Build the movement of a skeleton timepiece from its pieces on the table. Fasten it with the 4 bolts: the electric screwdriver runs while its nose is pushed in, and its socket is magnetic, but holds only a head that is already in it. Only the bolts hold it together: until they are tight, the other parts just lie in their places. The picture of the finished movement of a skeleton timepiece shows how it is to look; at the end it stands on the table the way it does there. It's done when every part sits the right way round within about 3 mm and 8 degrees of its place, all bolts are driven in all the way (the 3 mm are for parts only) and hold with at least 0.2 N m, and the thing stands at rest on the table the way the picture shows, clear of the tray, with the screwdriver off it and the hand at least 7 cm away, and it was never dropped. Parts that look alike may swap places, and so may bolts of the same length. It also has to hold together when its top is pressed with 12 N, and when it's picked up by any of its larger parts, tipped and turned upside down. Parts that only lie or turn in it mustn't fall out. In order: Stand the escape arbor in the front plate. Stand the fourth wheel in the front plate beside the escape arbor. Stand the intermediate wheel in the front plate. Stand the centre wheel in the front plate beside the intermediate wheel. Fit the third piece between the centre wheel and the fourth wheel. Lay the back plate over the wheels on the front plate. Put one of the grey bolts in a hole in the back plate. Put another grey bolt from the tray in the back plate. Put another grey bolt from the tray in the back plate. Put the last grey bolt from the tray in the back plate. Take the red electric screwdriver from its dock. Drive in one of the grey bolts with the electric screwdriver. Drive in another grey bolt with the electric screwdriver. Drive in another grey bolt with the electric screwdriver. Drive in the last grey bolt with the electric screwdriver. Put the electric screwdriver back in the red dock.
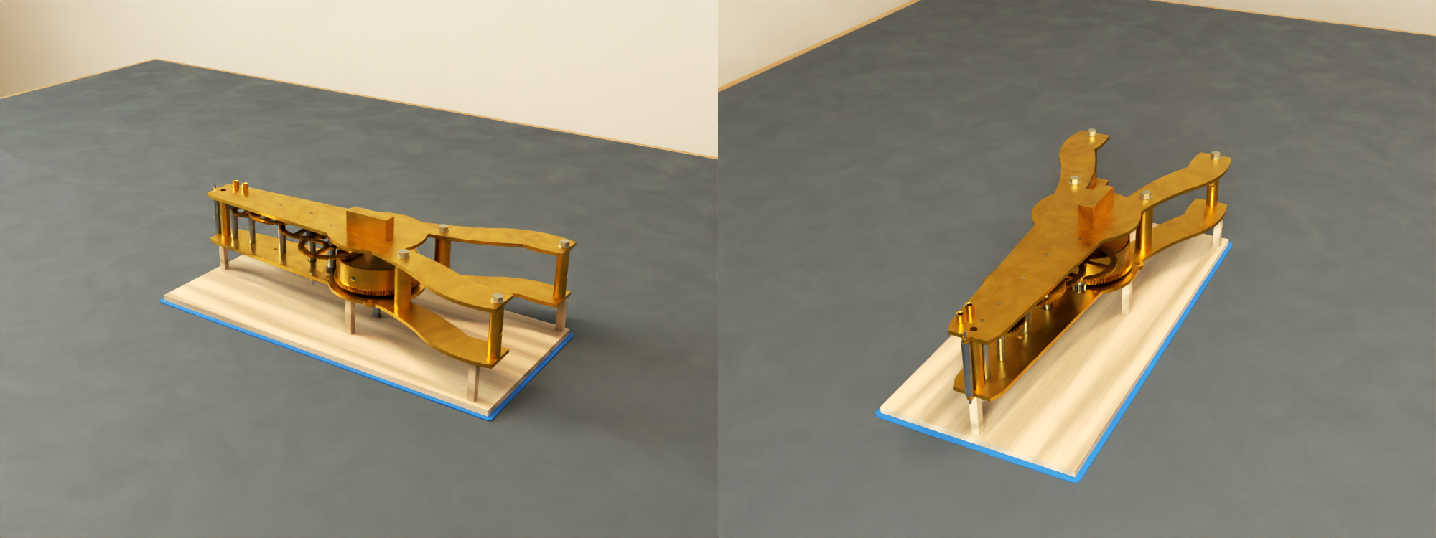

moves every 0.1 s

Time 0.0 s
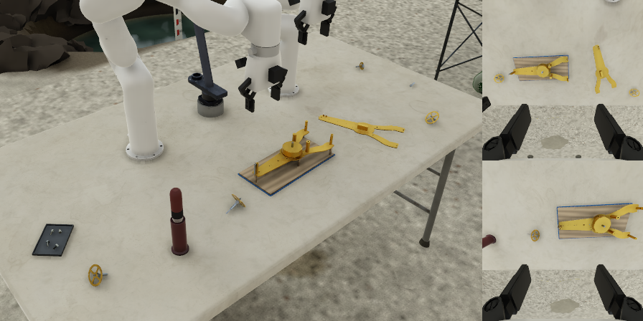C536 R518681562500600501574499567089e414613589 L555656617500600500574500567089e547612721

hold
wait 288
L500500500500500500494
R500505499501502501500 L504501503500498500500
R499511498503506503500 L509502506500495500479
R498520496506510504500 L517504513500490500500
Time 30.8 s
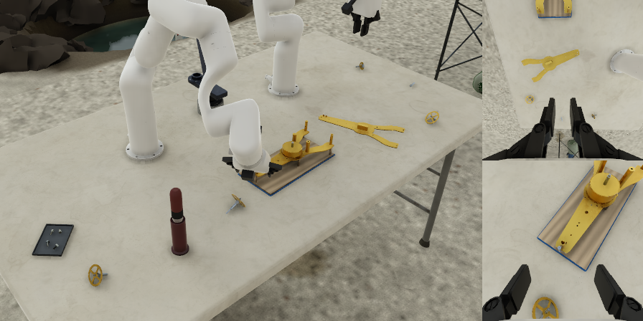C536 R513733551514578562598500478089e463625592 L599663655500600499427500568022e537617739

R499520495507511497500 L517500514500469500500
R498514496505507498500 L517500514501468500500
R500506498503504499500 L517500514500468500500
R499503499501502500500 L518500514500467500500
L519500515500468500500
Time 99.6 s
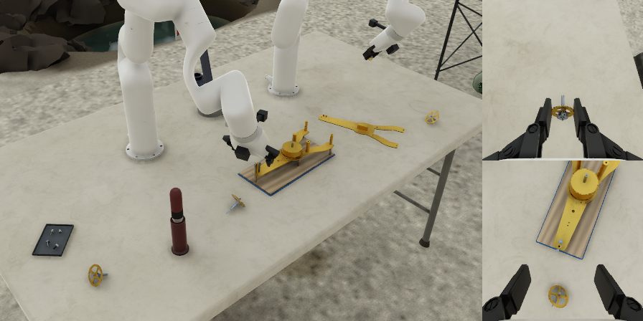C536 R514719553518590540591500458089e441614597 L634727743462581544580505560033e571617710

R500455509481508510500e413492474 L506484451486511490500
R500452510481508510500 L507484450485511490500
R501445511481510510500 L507484449485511491500
R500448511482514511500 L507483450485511491500
R501458513486521511500 L507482449484511492500
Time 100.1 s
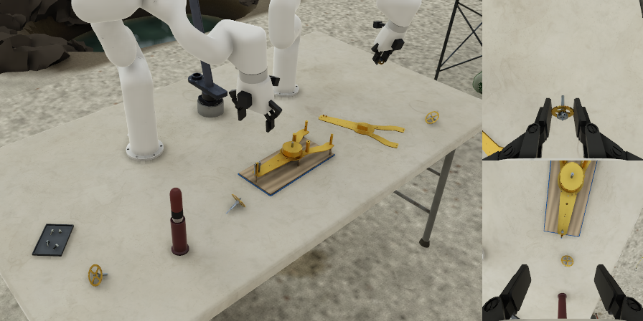C536 R513693559506600507579499439089e411613590 L638717716486595526591503541033e553612713

R500474515491527509500 L507483449484511493500
R500487515496531506500 L507483448484512493500
R500495515499532503500 L505483450485514494500
R500499514500532501500 L498486452487520497500
R500500514500532500500 L491490455491527499500
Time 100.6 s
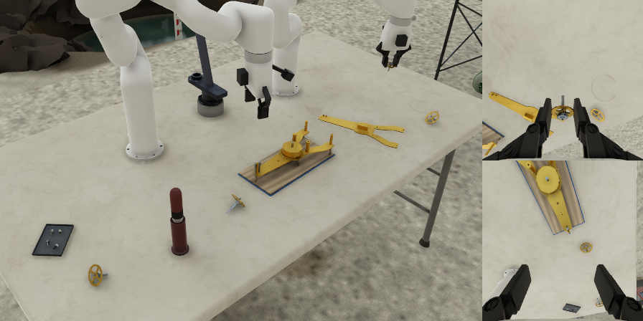C536 R513688566501600500537500407089e410613593 L640710692498600504599501516033e544611715

R500501514500532500500 L485495461495531499500
R501500515500533500500 L481498465498533500500
R502499514500532500500 L480501467500533500500
R502499513500532500500e499500501 L480500466500533500500
R502500513500532500500 L479501468500532501500
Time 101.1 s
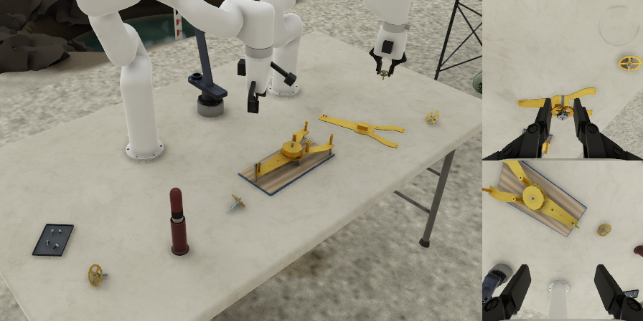C536 R514688575500600500470500405089e410613595 L629708670500600501587501450033e540612716

R501500513500533500500 L479500467500533501500
R501500513501532500500 L481500468500532500500
R502502514500532500500 L480500466499533500500
R502506513498531499500 L480500465499533500500
R501512514496528497500 L480499465500533500500
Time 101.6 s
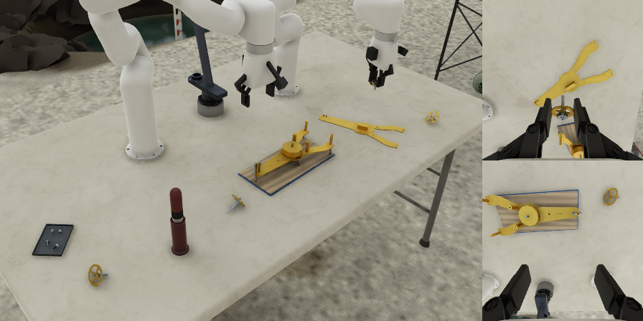C536 R514690582501600498422500438089e410612598 L618708651500600501542500409033e541611716

R501520512492522494500 L481499467500532500500
R502528512488517492500 L481500467500533500500
R501532509487511492500 L482499467500533500500
R501530507487507493500 L481499467500532500500
R499530507486505494500 L481500467499532500500
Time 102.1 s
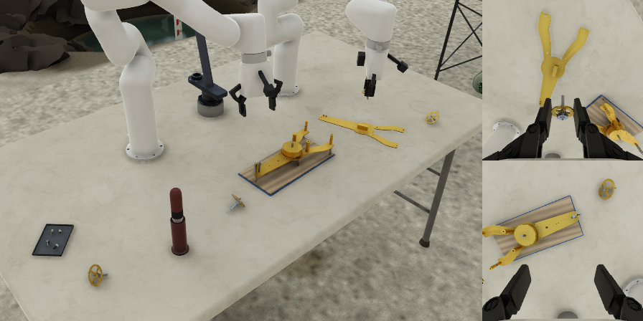C536 R515705587510597476408500460089e407613601 L608708634500600501481501402033e544611712

R499530508486505494500 L479501465500534501500
R500531507486505494500 L480500465500534500500
R501532506485505494500 L480500465500533500500
R502532506485505495500 L481500466499532500500
R502532507485505496500 L480499465499533500500
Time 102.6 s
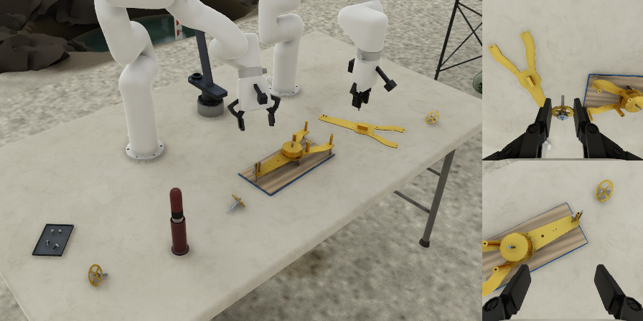C536 R515722590515586451405500470089e417612605 L598708615500600500427500432033e548612704

R501531506486505496500 L479499466500533500500
R500529505486504496500 L478499467500533500500
R500527505486504496500 L476501466500533500500
R500522505488504497500 L473503467501531500500
R500516504492502498500 L466504469502526500500
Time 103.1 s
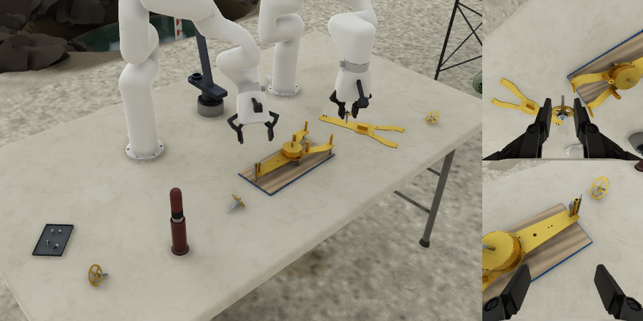C536 R515736593515571431402500479089e439614605 L585709596500600501401500486033e552615693

R500510503494501499500 L459505471503521500500
L456507475504516500500
R500501501 L454508478504513500500
R500500500 L452506480504511500500
L451506482504511499500
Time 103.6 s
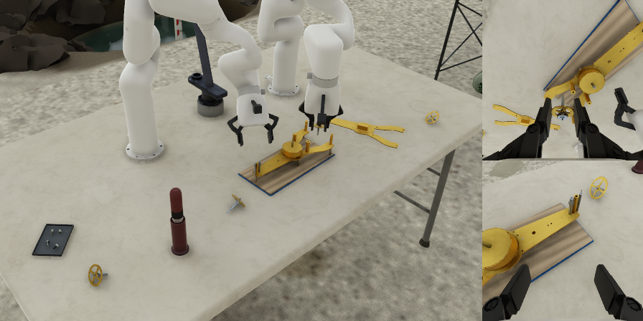C536 R515738593515568429402500479089e444615605 L562712584501600508401500512033e552619681

L451508481504511499500
L449510479505511499500
L453507480505511498500
L454505482504511499500
L455505483503511499500
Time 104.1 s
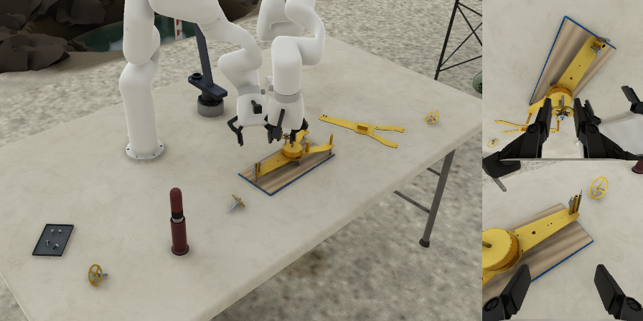C536 R515738593515568429402500479089e444615605 L534716572506599516406500534033e548628666

L458509483504510498500
L468519489503507498500
L480524492501504499500
L493525495500502500500
L497522499
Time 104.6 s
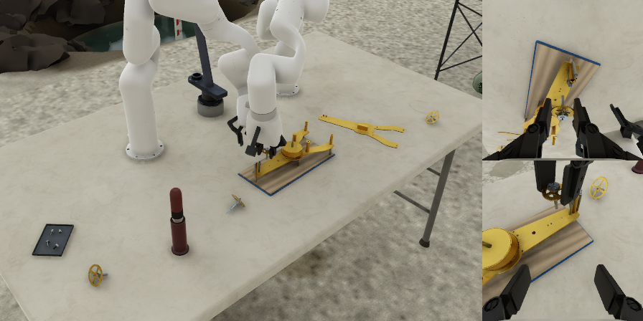C536 R515738593515568429402500479089e444615605 L522727567510598519410500543033e543638655

L500516500
L501511501
L501505500
hold
hold
L500500500
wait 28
